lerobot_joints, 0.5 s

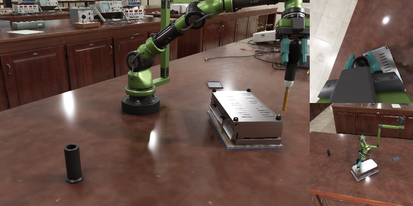R joints 0 48 39 38 -97 116 41, 584 30 292, 26 -44 -86, -87 -50 0, 39. Camera 789 -906 479, -58 74 -35, 79 62 0
{"j1.pos": -0.3, "j2.pos": 48.3, "j3.pos": 38.6, "j4.pos": 38.2, "j5.pos": -97.4, "j6.pos": 115.9, "j7.pos": 41.1, "grip.pos": 42}

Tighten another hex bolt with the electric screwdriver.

{"j1.pos": 7.6, "j2.pos": 42.5, "j3.pos": 45.6, "j4.pos": 54.5, "j5.pos": -95.6, "j6.pos": 110.8, "j7.pos": 51.2, "grip.pos": 31}
